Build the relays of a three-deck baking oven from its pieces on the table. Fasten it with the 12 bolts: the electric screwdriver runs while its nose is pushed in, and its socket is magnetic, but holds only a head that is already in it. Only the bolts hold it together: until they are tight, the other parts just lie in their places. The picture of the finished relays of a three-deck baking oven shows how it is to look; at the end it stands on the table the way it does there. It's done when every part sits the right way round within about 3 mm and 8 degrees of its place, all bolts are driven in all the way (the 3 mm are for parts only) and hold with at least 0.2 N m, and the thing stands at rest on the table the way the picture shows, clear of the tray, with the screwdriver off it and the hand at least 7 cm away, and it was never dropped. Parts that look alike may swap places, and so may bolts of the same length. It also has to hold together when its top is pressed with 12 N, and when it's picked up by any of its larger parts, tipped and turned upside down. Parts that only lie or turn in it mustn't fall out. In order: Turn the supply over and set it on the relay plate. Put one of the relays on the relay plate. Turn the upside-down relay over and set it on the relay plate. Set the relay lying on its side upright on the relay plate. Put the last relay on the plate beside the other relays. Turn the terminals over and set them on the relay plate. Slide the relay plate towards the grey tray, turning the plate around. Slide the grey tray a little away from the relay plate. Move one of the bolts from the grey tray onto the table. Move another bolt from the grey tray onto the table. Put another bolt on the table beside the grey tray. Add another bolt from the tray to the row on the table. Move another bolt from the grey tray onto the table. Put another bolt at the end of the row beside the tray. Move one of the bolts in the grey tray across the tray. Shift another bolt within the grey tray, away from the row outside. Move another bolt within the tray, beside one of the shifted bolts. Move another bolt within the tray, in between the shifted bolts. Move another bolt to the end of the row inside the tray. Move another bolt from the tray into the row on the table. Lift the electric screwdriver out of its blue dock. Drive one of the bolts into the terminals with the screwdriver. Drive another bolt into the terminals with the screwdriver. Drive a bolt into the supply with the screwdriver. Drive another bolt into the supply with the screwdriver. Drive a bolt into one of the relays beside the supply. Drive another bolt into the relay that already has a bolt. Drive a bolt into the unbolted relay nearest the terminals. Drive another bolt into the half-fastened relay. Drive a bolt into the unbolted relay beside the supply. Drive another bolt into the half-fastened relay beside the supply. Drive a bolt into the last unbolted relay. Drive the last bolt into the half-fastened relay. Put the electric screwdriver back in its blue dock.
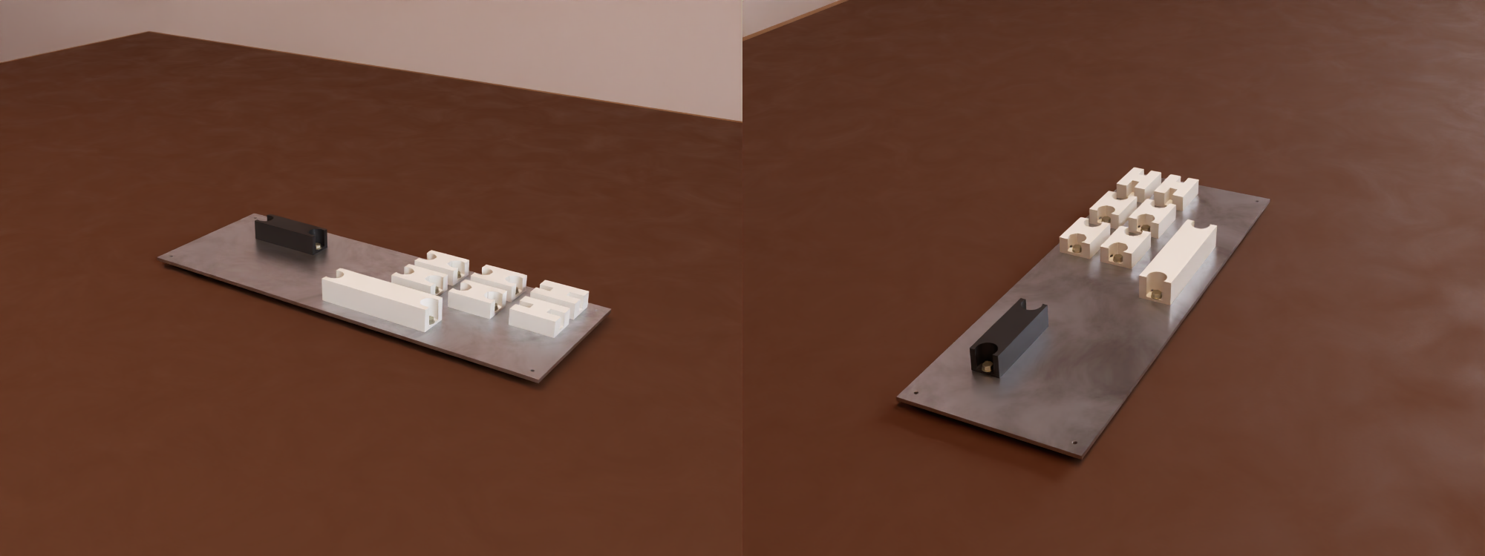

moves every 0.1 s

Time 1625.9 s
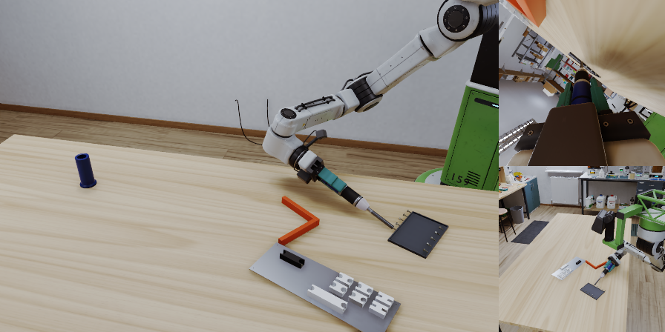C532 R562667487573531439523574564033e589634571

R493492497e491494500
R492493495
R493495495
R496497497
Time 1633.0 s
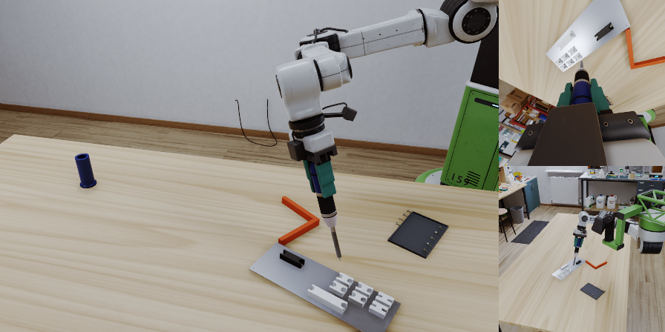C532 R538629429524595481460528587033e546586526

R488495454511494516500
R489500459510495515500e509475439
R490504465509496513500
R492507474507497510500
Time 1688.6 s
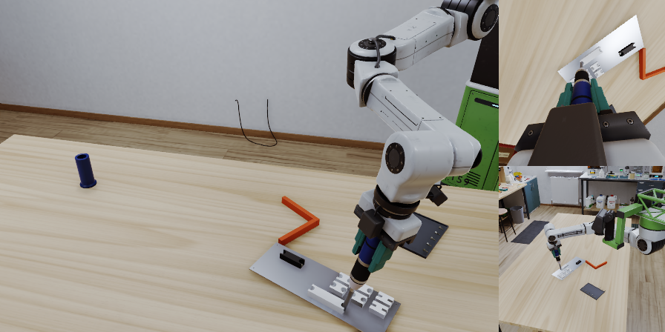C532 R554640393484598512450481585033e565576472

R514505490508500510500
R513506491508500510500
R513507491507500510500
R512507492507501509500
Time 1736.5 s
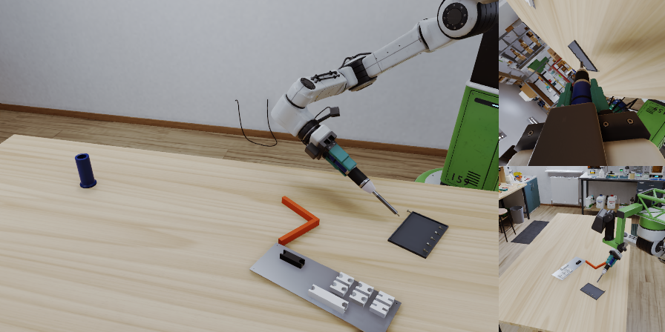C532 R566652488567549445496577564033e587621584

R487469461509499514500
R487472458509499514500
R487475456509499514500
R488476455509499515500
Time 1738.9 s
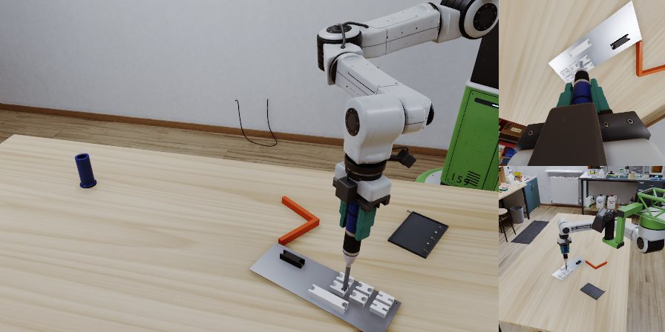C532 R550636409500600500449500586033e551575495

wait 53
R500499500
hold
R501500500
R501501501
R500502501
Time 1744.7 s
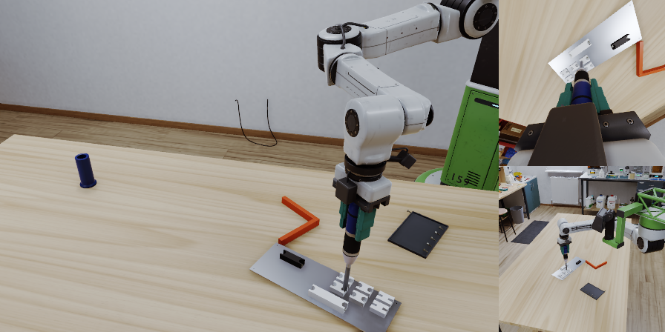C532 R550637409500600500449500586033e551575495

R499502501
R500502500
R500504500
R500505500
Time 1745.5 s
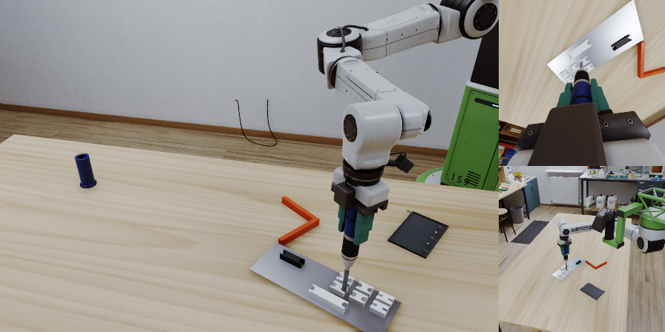C532 R549639409500600500449500586033e551577495

R501504500
hold
hold
hold
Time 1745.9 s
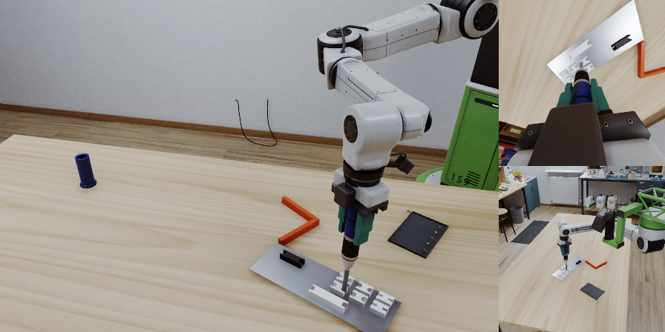C532 R550639409500600500449500586033e551577495

hold
R501504500
hold
hold
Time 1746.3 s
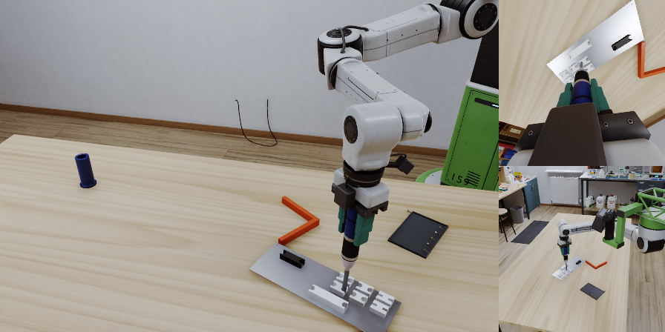C532 R550639409500600500449500586033e551577495

hold
hold
R501504501
hold
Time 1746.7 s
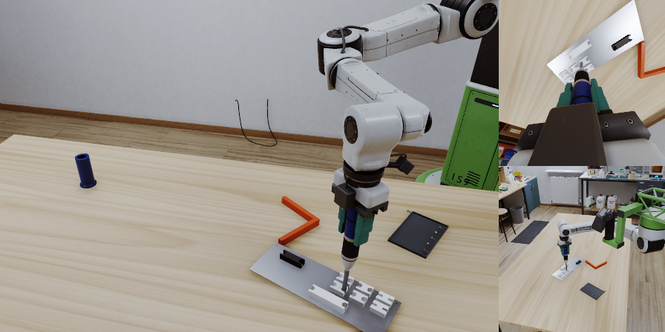C532 R550640409500600500449500586033e551577495

hold
hold
hold
hold
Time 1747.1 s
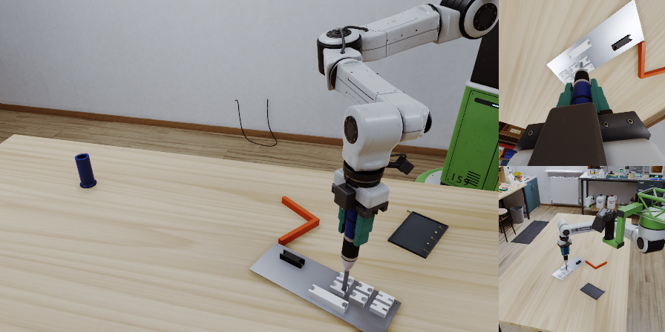C532 R550640409500600500449500586033e551577495

hold
hold
hold
hold
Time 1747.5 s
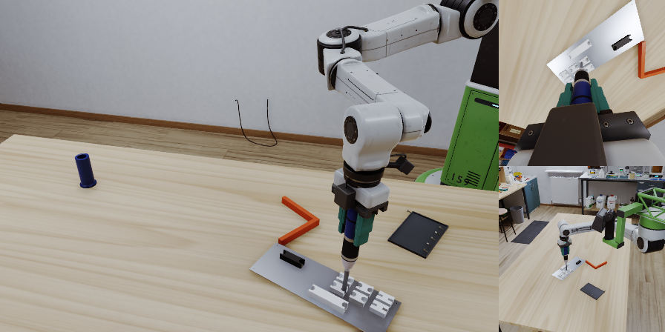C532 R550640409500600500449500586033e551577495

hold
hold
hold
R501503500
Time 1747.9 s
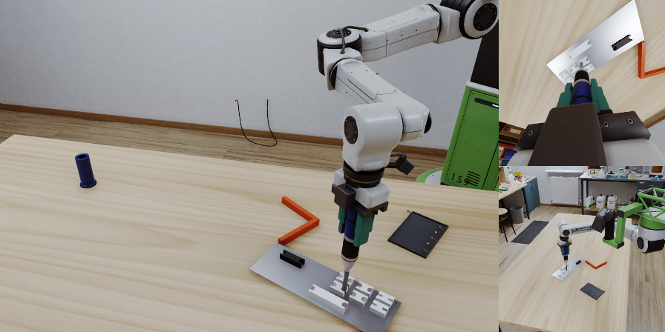C532 R550640409500600500449500586033e551577495

hold
hold
hold
R501504501
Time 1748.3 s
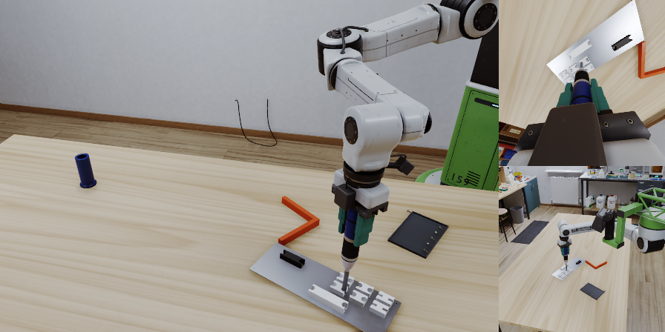C532 R550640409500600500449500586033e551577495

hold
hold
R500503500
hold
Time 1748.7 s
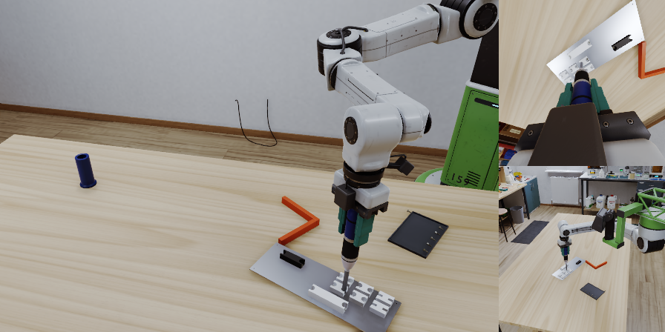C532 R550640409500600500449500586033e551577495

hold
hold
hold
hold
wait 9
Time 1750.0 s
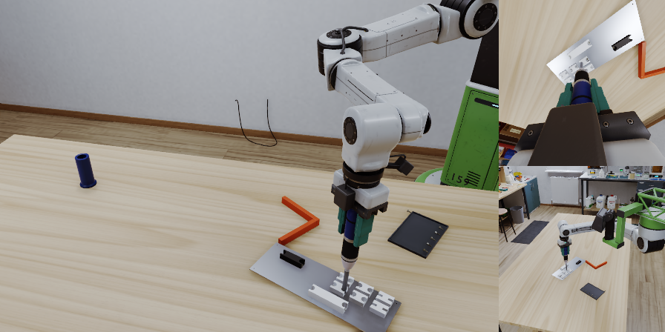C532 R549640409500600500449500586033e552577495

R502503500501500501500
R504503499502500502500
R507502496503500504500
R510502494505500506500
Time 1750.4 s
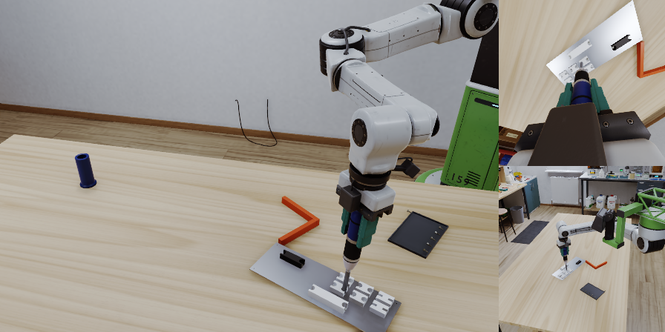C532 R551640408496600503449495586033e552577493

R514502492506500508500
R516502491507500509500
R516503490507500510500e515493472
R515504490508500510500
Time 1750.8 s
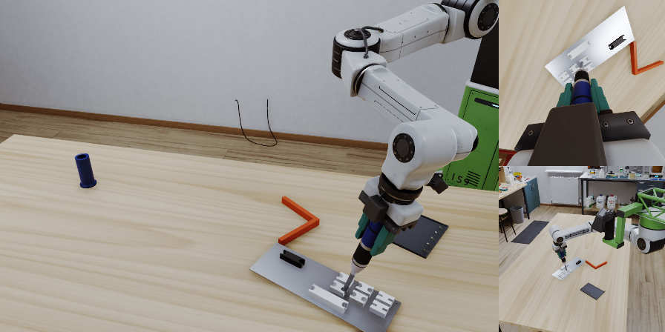C532 R557640404481597514451478584033e558574482

R515505490507500509500
R515506490507500509500
R514507490507500509500
R513507491507500509500
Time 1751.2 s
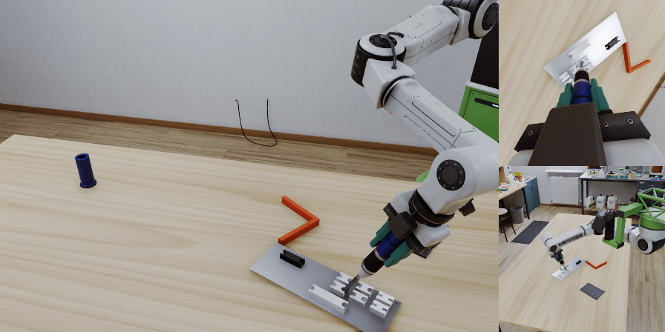C532 R563642399467591525456461581033e567574470

R511506493505500507500
R508503495504500505500
R506498497
R505492499
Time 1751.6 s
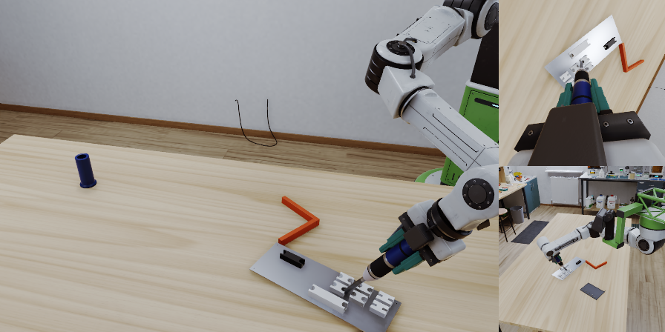C532 R566643397461587529458455579033e573575463

R503485505499501499500e492489506
R503482512497501497500e483481514
R501480522494501493500e471475528
R501479530492501489500
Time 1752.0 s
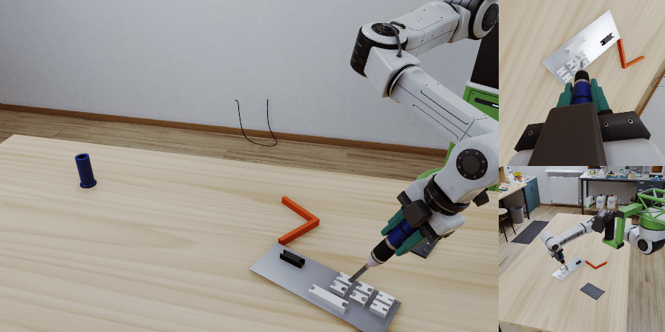C532 R567636404467592523456464582033e566568470

R500481538490502487500e460487555
R500483542488502486500
R499486545488502485500
R499492546488502485500e471509573
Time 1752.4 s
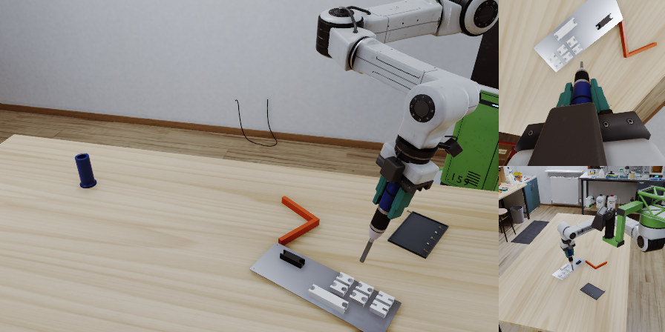C532 R567630421487599507453488587033e550566495

R499493546488502485500
R499495547488502485500
R500497545488502484500
R501502545488502484500e501525576
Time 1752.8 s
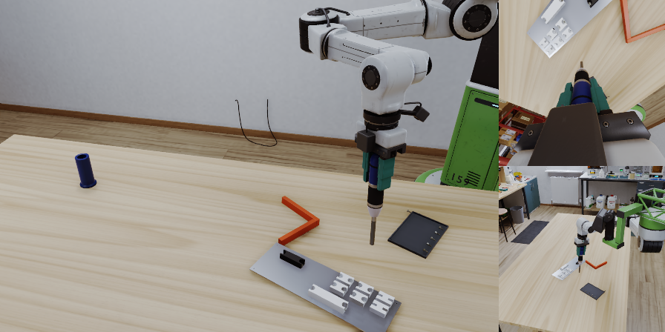C532 R567629441509599489456514589033e544573527

R501505545488501484500
R500506546488501484500
R500508545489502484500
R500509544489502484500
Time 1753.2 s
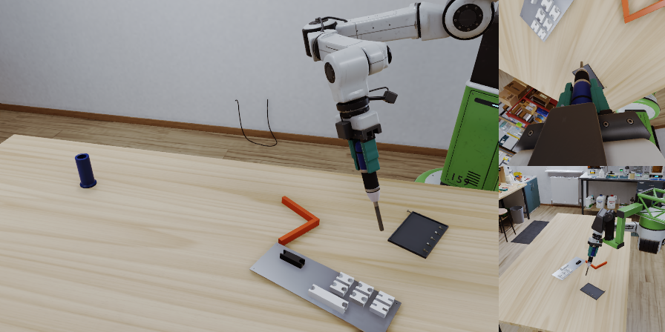C532 R567633460531591472464538585033e551586558

R501512543489501484500e534529560
R502514543489501484500
R503516543489501484500
R504517542489501484500
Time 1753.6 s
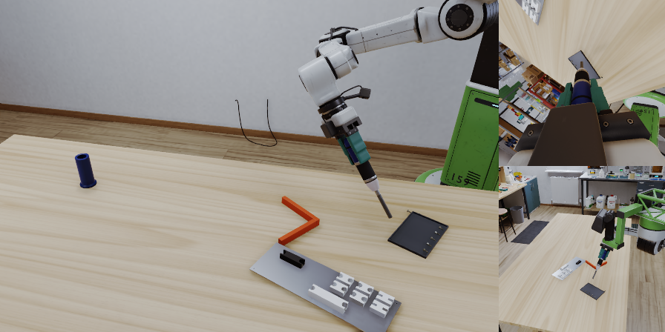C532 R568639478550575457477559577033e567599581

R504519541489501484500
R505521541490501484500
R506525541490501484500
R507529539490500484500
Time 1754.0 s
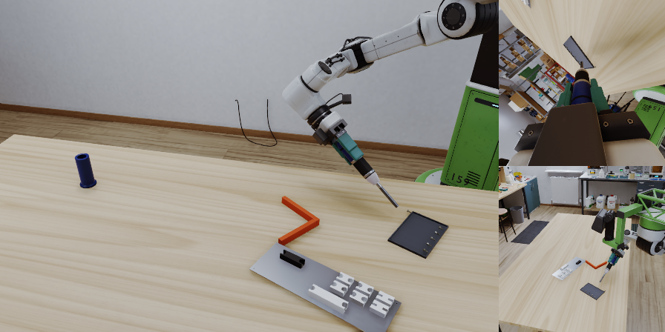C532 R571649495564554445494574567033e585610593

R507532536490500484500
R507532531491500485500
R506529523493500488500
R505524516495499491500
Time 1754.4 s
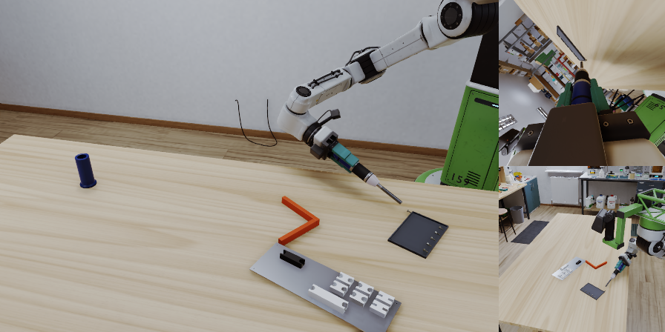C532 R573662506572534439509582557033e596619593

R504518509498499495500
R502512503499500498500
R501507500e498500498
R501504499500500499500
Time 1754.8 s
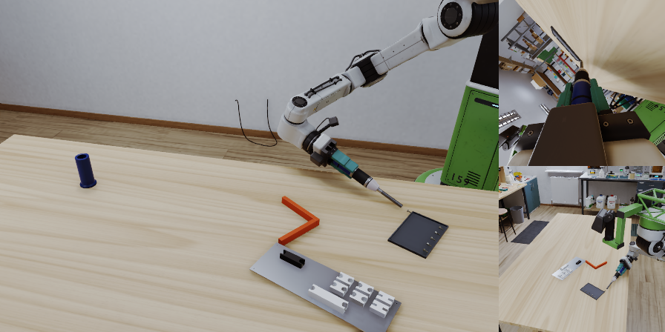C532 R574667508573531439511583555033e597621592

hold
hold
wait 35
R501499500
R502500499
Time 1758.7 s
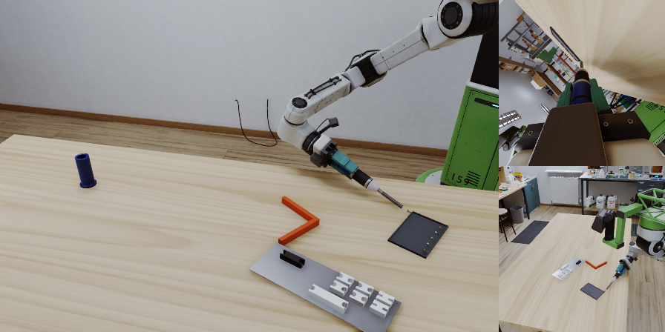C532 R574667508573531439511582556033e597621592

R503501497
R504501496
R504500496
R504500496
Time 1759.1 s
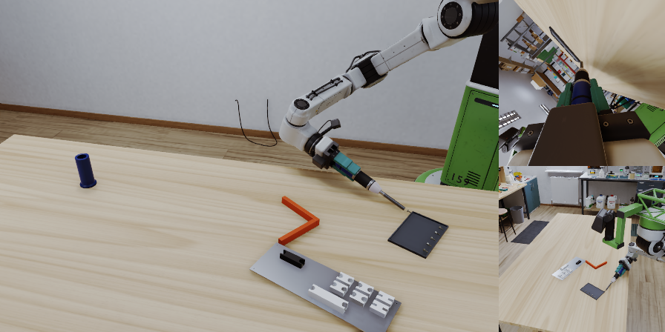C532 R576668506573531439511582556033e597622591

R503500497
R503500498
R502500498
R502499498
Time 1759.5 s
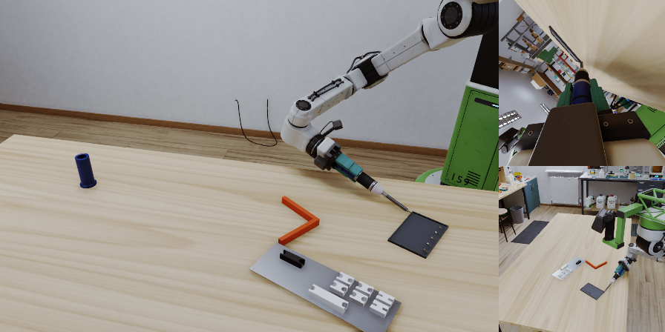C532 R577668505573530439512582555033e598622591

R502499498
R502499498
hold
hold
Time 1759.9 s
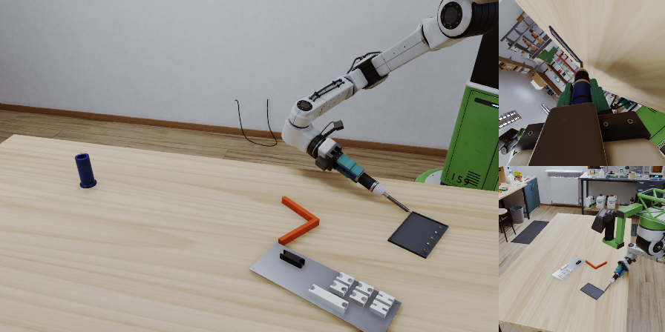C532 R577668504573531439512582555033e598622591

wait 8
R499499500
R498498501
R498496502
R496494501
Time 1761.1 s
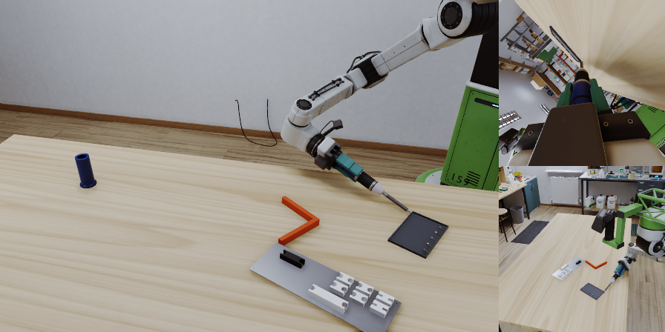C532 R577667505573531439511582556033e598622591

R494493498
R493494495
R494495494
R496497496
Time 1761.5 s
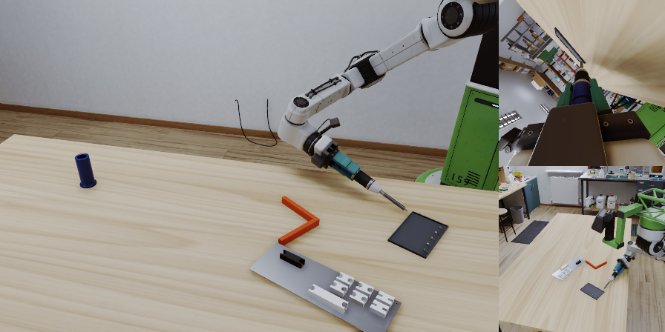C532 R574665503573531439511582556033e595621590

R498499498
hold
hold
hold
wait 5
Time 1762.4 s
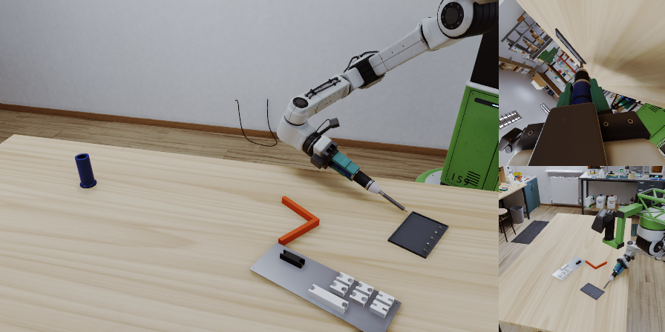C532 R574665503573531439511582556033e595622590

hold
hold
hold
hold
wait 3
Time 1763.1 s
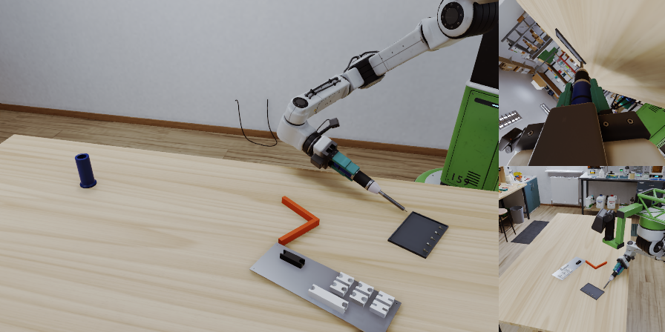C532 R574665503573531439511582556033e595622590

hold
hold
hold
hold
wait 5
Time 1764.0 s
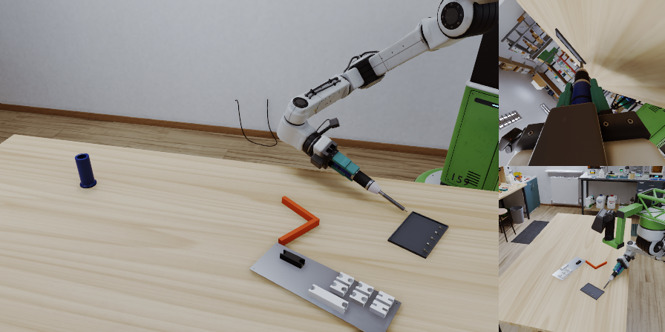C532 R574665503573531439511582556033e595622590

hold
hold
hold
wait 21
R500498500
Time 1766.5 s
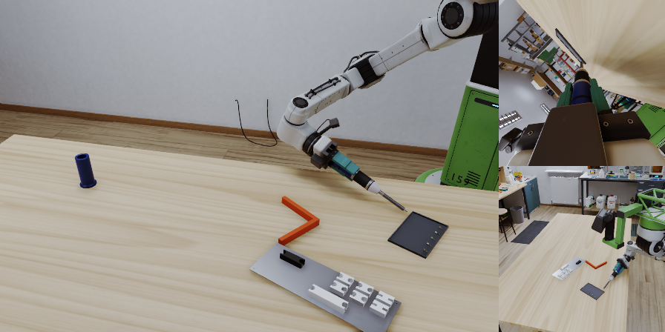C532 R574665503573531439511582556033e595622590

R500496499
R498492497501500501500
R496485493502499503500
R494478487503499506500
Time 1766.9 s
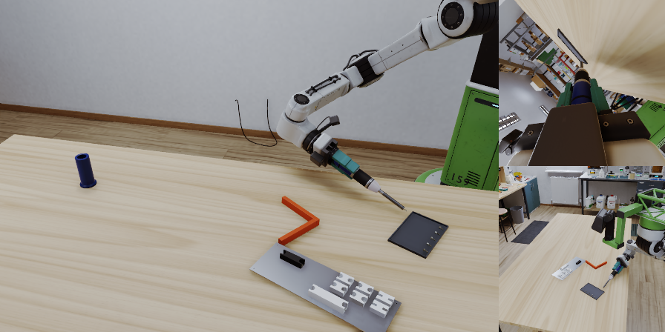C532 R573662501573534440509582557033e593620590

R491473479505499509500
R488469473507499511500
R485468468508499513500
R485469465509499514500
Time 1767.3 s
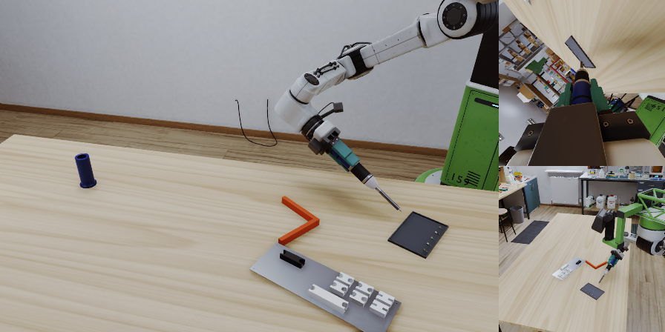C532 R568650491567551446495575566033e583612589

R486472462509499515500e459471481
R486475460509499515500
R486476457509498515500
R486477455509498515500
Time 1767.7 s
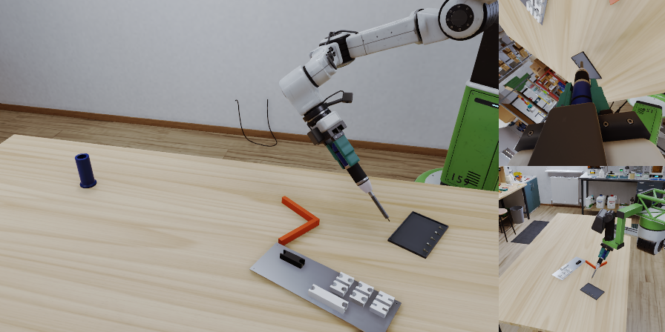C532 R562640474554572457478562575033e565600578

R486480455510498515500
R486483456510498515500
R487484455510498516500
R488486454510498516500e475463440
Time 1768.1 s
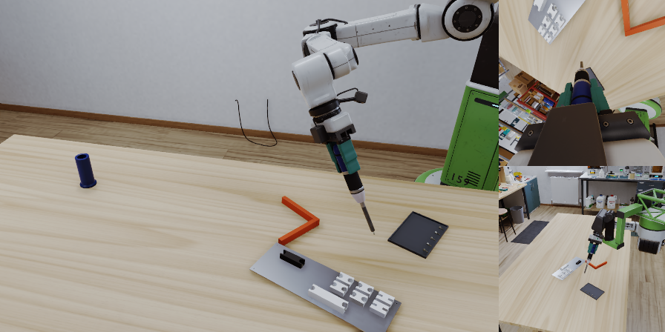C532 R556632455537588471463543583033e550586557

R489489452510498515500
R489492452511498515500
R491497453511498515500
R492499455510498514500
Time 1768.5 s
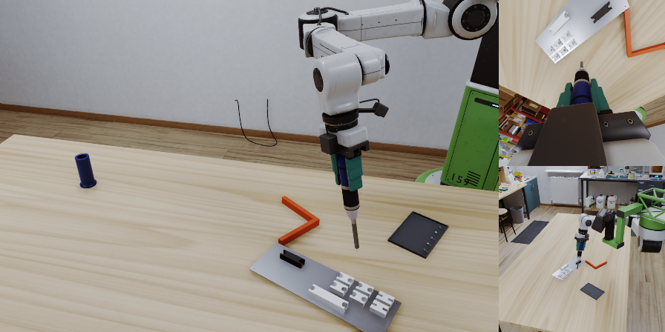C532 R552629434517598487453520586033e544573528

R492503461509498512500e505482440
R493506468508498510500
R494509478505499508500
R496511487503499505500
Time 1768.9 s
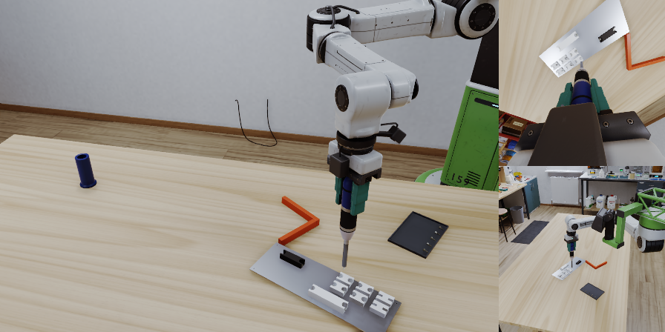C532 R549632420503600498449503586033e546568507

R497509496
R500508500
R500505501
R500502500
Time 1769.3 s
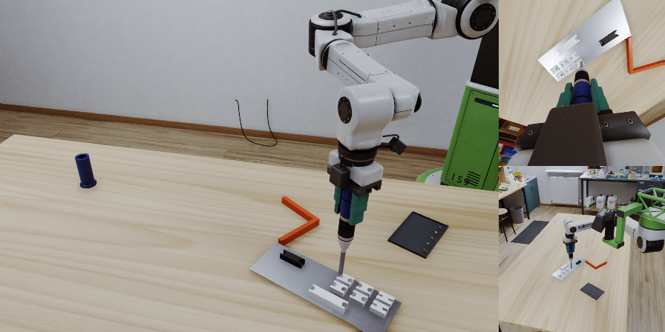C532 R549636419501600499449501586033e547570505

R500500500
hold
hold
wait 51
R501499500
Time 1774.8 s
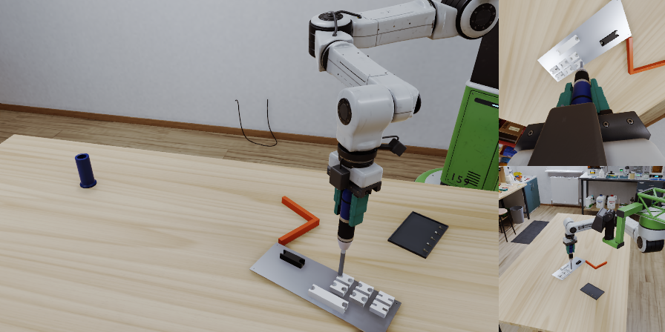C532 R549636419501600499449501586033e547570505

R501500500
R501501500
R501501500
R501502500
